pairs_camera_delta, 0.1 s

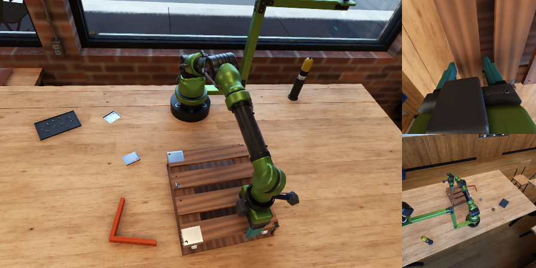R 128 245 737, -9 67 74, -23 -74 63, 64. Camera 778, 8 -67 -74

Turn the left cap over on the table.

position x=-2 y=-5 z=-5 rotation rx=+0.0 ry=-0.1 rz=+0.0 grip=+6
